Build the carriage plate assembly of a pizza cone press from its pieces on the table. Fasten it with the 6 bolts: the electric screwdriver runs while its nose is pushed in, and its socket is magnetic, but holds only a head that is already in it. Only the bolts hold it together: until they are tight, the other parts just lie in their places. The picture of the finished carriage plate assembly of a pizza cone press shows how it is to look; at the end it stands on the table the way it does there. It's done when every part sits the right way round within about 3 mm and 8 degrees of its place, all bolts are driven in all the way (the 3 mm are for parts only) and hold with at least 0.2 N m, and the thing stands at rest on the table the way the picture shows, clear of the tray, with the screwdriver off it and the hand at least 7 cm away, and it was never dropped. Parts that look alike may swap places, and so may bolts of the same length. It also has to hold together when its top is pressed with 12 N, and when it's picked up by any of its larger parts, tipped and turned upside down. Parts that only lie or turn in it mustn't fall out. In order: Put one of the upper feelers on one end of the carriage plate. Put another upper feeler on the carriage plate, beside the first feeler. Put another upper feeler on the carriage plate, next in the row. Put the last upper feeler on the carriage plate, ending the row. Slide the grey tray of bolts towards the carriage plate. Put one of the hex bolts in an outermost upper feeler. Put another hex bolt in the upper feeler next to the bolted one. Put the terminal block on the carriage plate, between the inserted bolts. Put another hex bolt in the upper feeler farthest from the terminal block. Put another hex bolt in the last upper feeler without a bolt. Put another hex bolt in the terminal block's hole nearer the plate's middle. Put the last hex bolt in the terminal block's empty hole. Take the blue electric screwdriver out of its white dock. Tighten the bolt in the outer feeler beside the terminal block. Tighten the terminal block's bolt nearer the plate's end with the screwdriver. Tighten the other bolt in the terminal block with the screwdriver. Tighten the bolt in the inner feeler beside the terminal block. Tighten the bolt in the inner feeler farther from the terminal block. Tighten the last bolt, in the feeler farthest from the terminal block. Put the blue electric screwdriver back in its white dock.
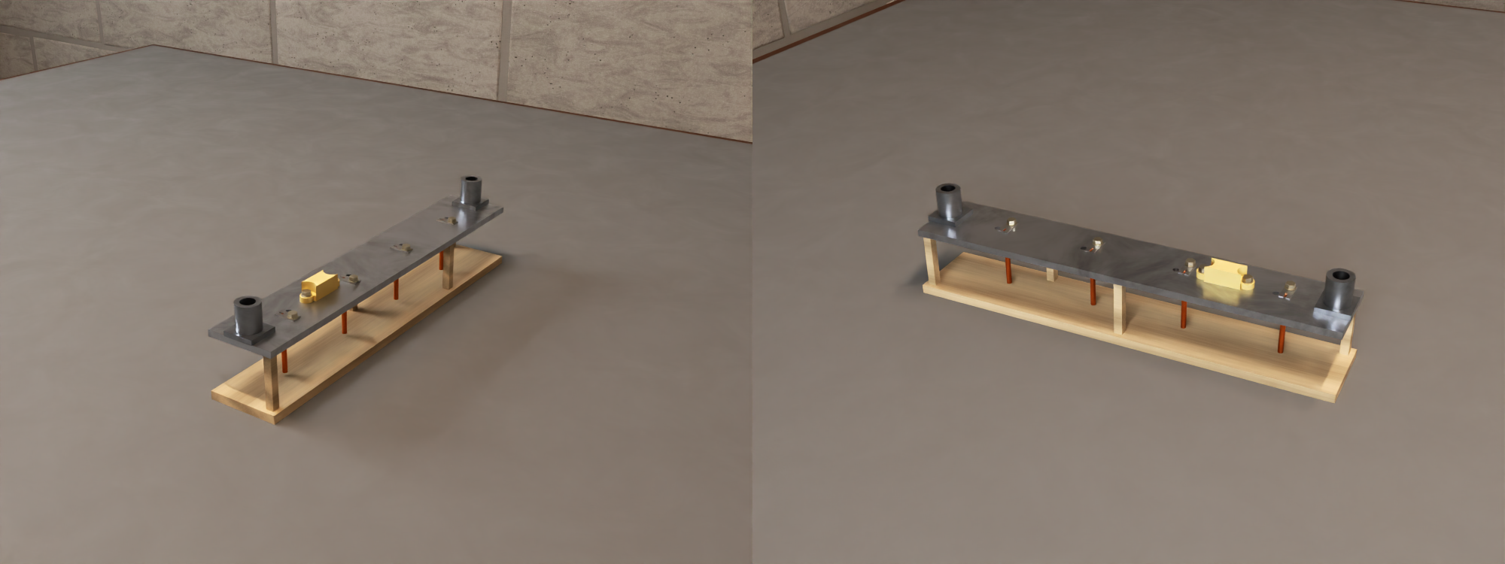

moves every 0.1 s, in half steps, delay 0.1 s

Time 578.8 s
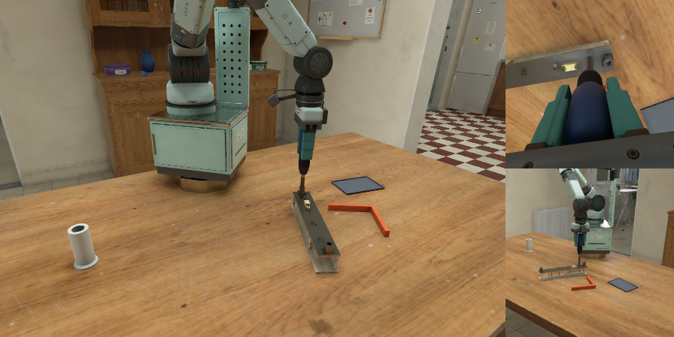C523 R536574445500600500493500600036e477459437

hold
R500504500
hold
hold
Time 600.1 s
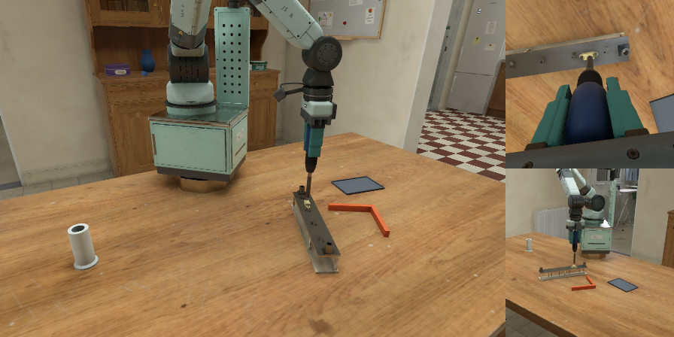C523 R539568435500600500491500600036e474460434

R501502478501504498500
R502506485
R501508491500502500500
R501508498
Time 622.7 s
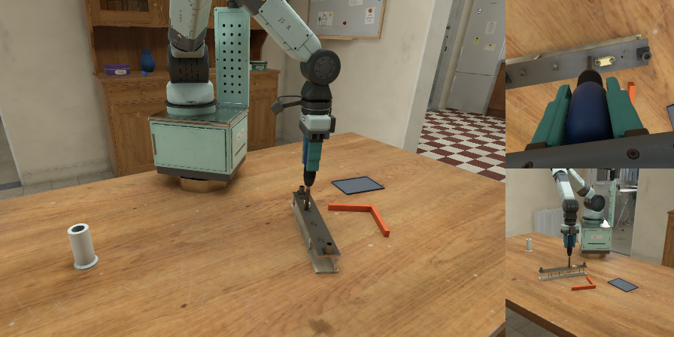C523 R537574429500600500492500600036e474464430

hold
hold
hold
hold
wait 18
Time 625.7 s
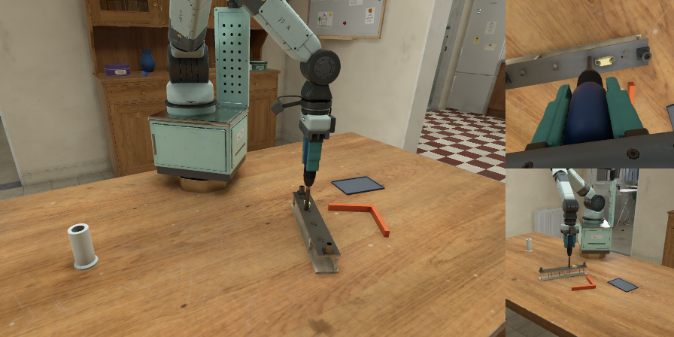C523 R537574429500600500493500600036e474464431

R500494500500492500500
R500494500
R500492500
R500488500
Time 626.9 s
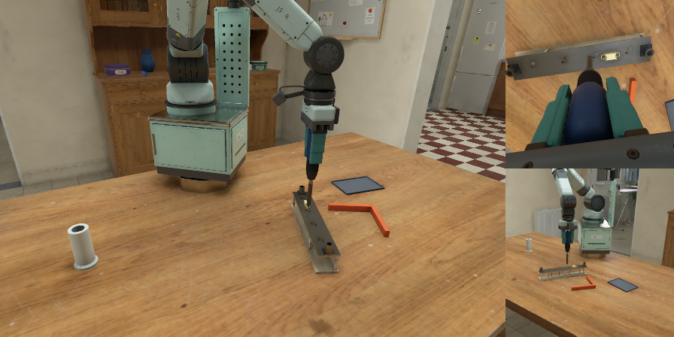C523 R538568423500600500491500600036e470464430

R508496458
R506500465500502500500
R504504472
R505508480498502499500
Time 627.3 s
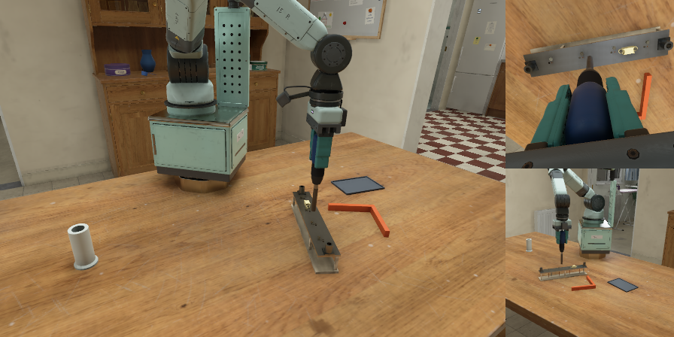C523 R539567415500600500493500600036e471467427

R502510488
R501508494
R501504498
hold
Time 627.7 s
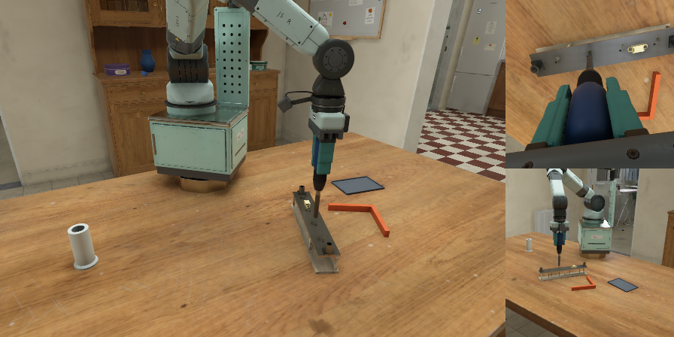C523 R540570413500600500493500600036e471469426

hold
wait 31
R497502501
R495506501
R495508501
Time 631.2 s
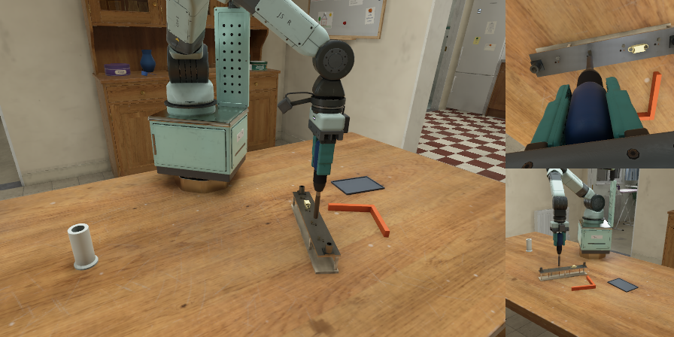C523 R540570413500600500493500600036e471469426

R496508500
R497506501
hold
R500502500
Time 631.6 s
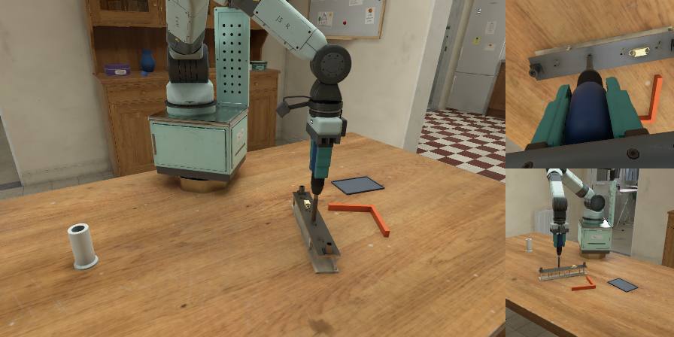C523 R539572413500600500493500600036e471469426

R500502500
hold
R497500501
hold
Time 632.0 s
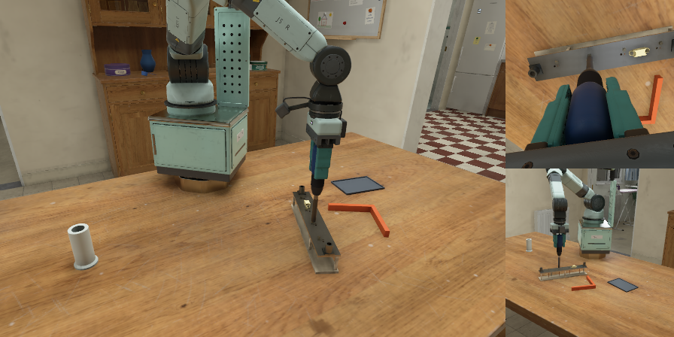C523 R539572413500600500493501600036e471469426

R496502500
hold
hold
R497502501
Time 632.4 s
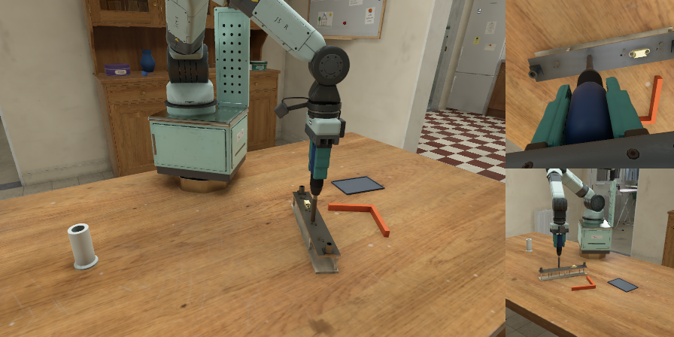C523 R538572413501600500493500600036e471469426

R496502500
hold
hold
hold
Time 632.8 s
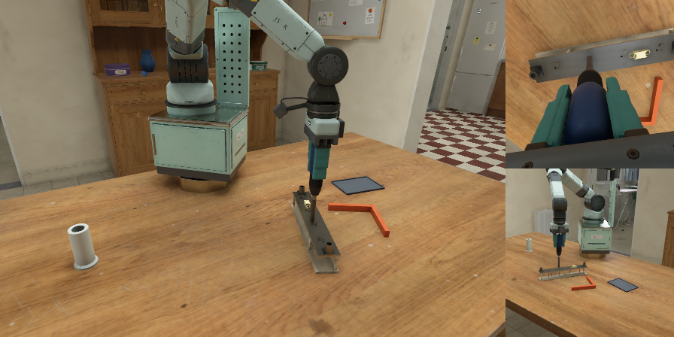C523 R538572413501600499493501600036e470469426

hold
R502502501
hold
R502504501
R502506501
R502508501
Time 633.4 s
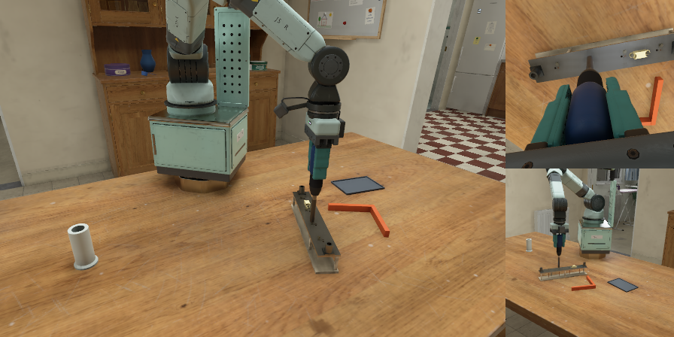C523 R538573413500600499493501600036e471469426

R500508500
hold
R500506500
hold
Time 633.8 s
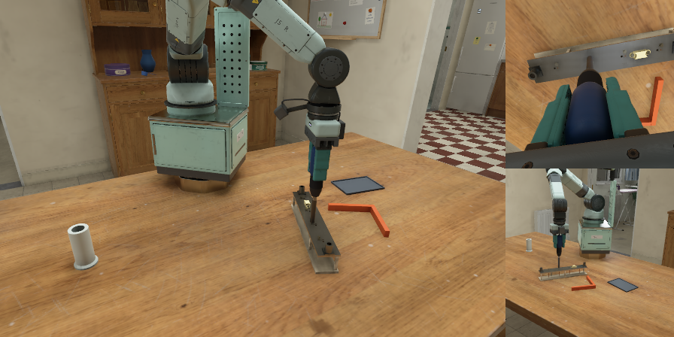C523 R538573413500600500493500600036e471469426

hold
hold
R500506500
hold
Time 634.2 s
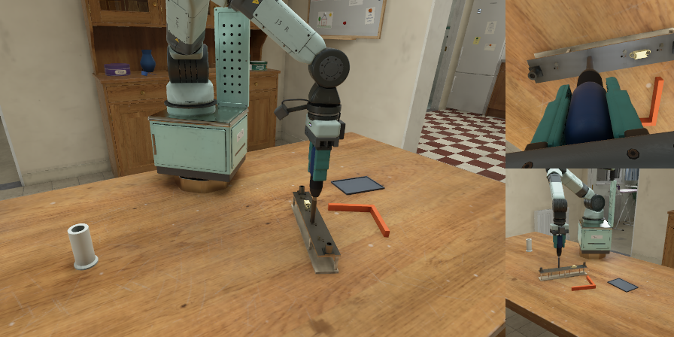C523 R538573413500600499493501600036e471470426

hold
hold
hold
R500506500
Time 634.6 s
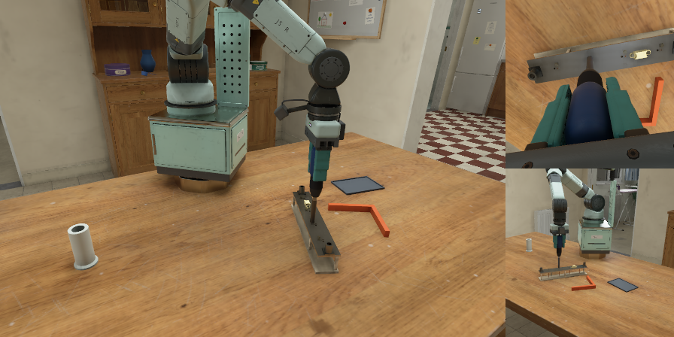C523 R538574413500600500493500600036e471470426

hold
hold
hold
hold
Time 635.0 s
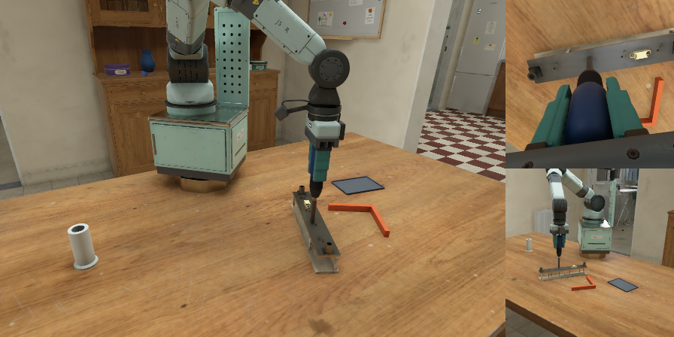C523 R538574413500600500493500600036e471470426

hold
hold
R500506500
hold
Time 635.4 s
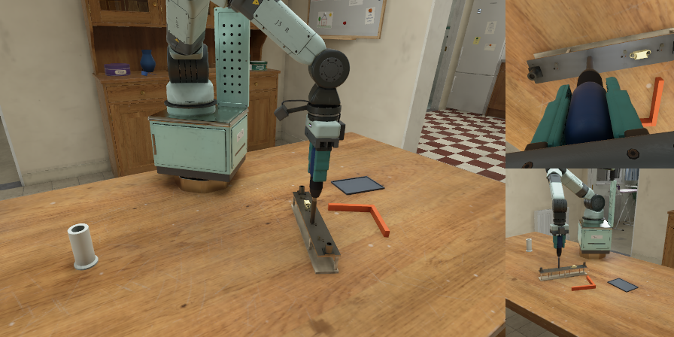C523 R538574413500600500493500600036e471470426

hold
hold
hold
R500506500
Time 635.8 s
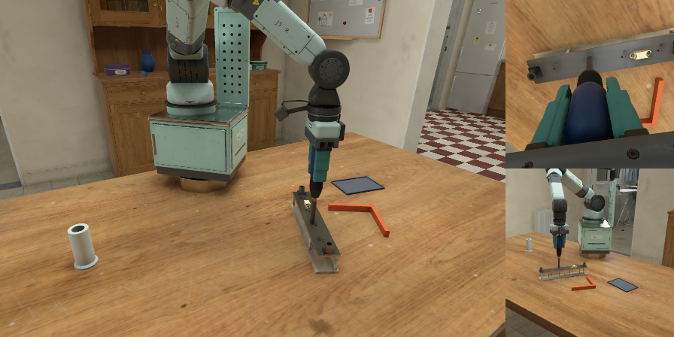C523 R538574413500600500493500600036e471470426

hold
hold
hold
hold
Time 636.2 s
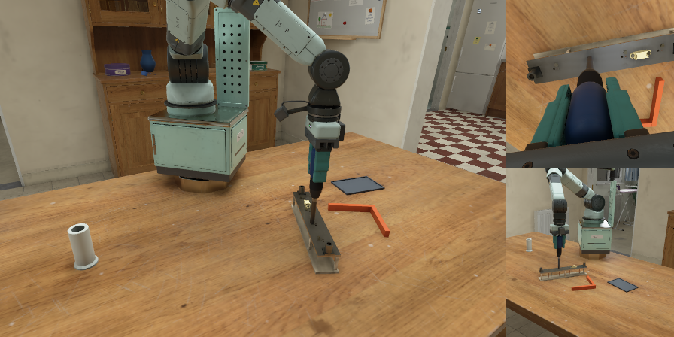C523 R538574413500600500493500600036e472470426

R500506500
hold
hold
hold
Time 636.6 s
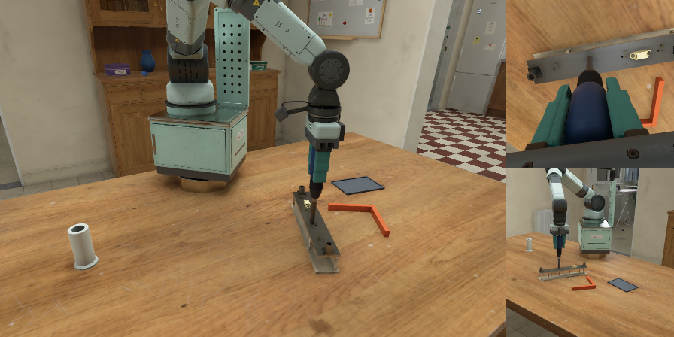C523 R538574413500600500493500600036e472470426

hold
hold
hold
hold
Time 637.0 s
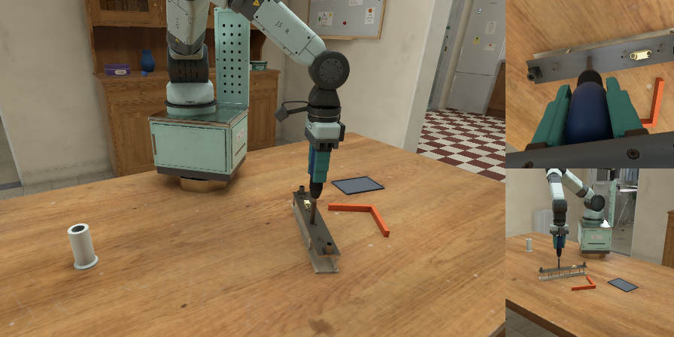C523 R538574413500600500493500600036e472470426

hold
hold
hold
R500504500
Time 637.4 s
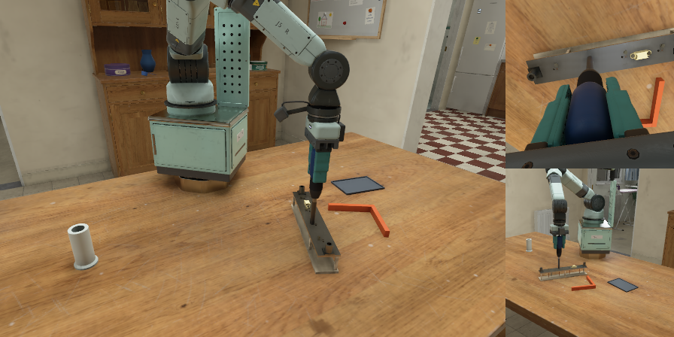C523 R538574413500600500493500600036e472470426

hold
hold
hold
hold
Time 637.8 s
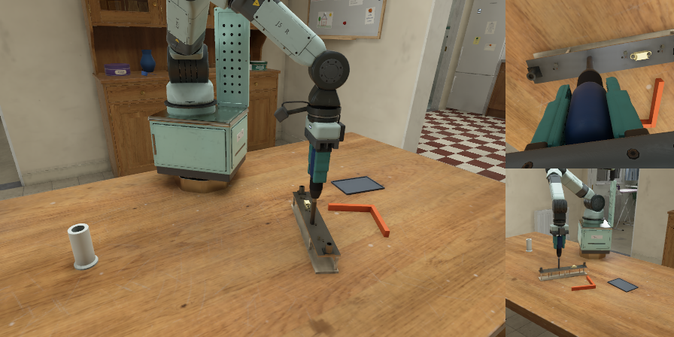C523 R538574413500600500493500600036e472470425

hold
hold
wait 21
R500502500500496500500
R500498500500492500500
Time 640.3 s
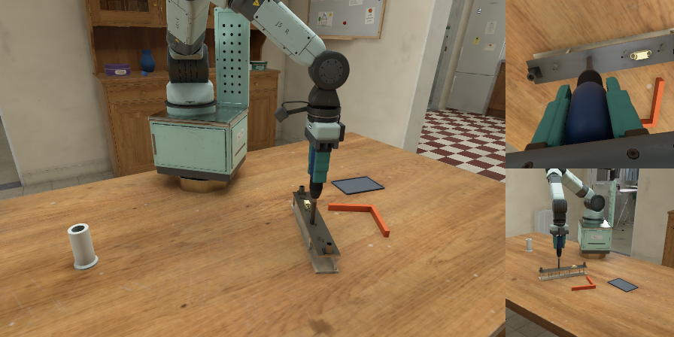C523 R538574413500600500493500600036e472470425

R500496500
R500494500500496500500
R500492500
R500488500
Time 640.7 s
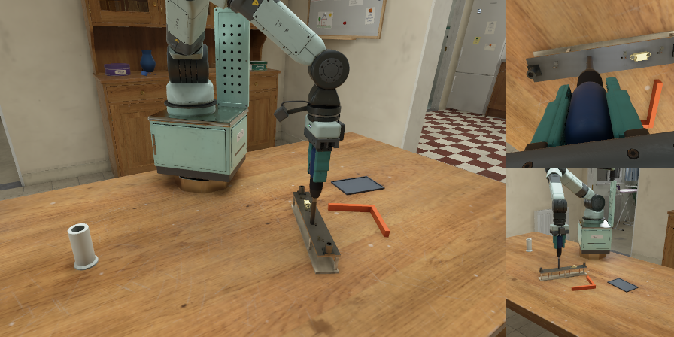C523 R538574413500600500489500599036e471470425

R500486500
R501488498
R501484494
R501480489500502500500
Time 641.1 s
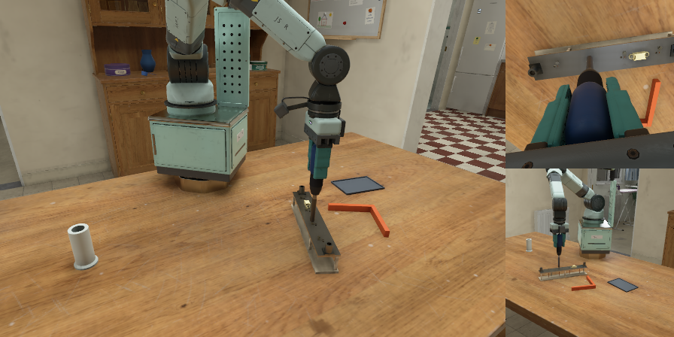C523 R538572413500600500489500599036e470469426

R505480480
R507482467500502500500e496512491
R507486460500504500500
R506490457500504500500
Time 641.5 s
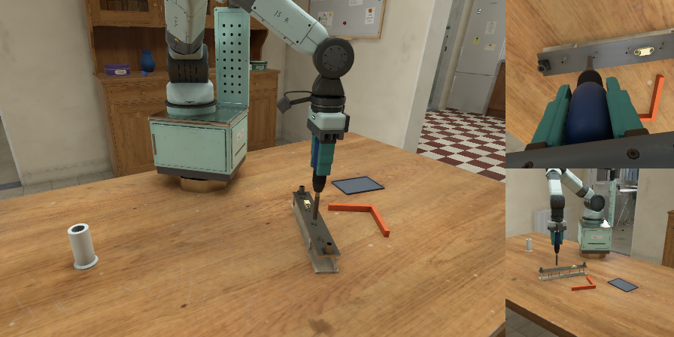C523 R539568408500600500490500600036e470470425

R508494458
R507500463500502500500
R504504472
R504508481500502500500
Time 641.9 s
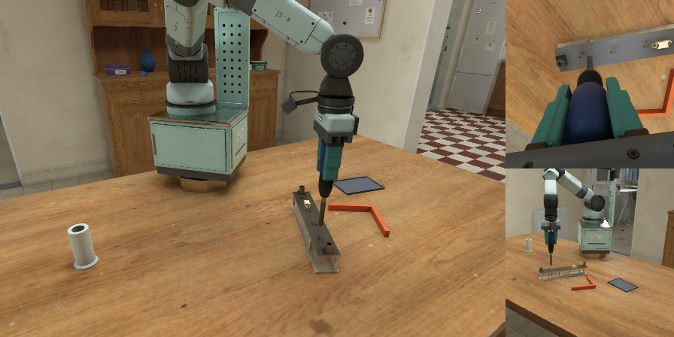C523 R540567399500600500493500600036e471474423

R504510489
R503508495
R501504498
hold
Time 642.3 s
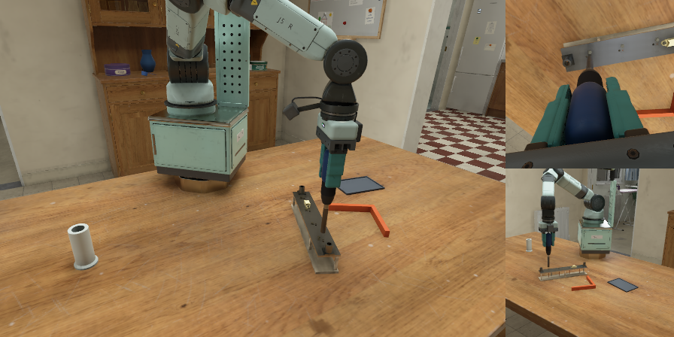C523 R541569397500600500493500600036e472476422

hold
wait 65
R497502501
R496506502
R495508501
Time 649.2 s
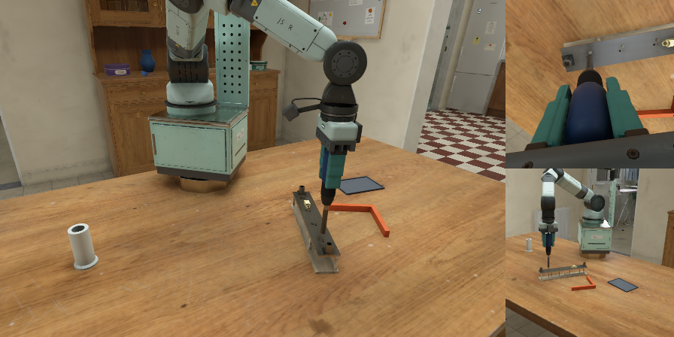C523 R541570397500600500493500600036e472476422

R496508502
R497506501
R500504500
R500502500
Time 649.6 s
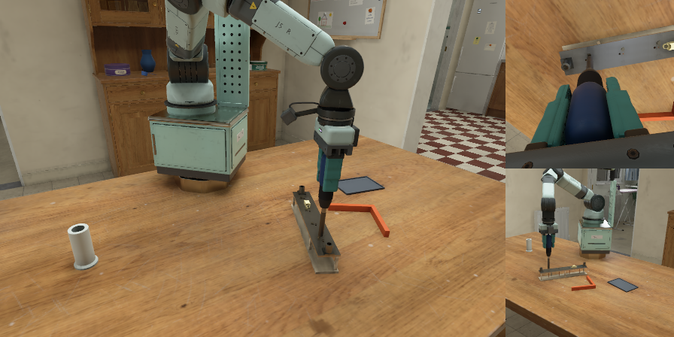C523 R540572397500600500493500600036e471476421

R500500500
R499500497
hold
R499502497
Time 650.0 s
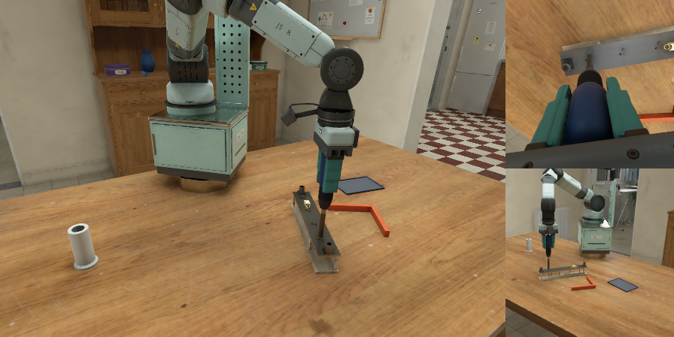C523 R540572397500600500493500600036e471477421

R498502499
hold
R496502500
hold
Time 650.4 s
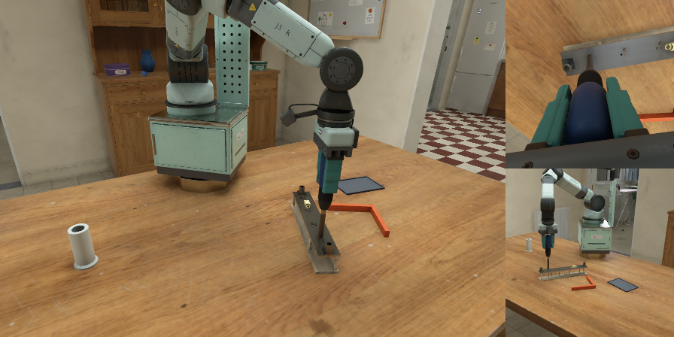C523 R540572397500600500493500600036e471476421

R496502500
hold
hold
R498502499
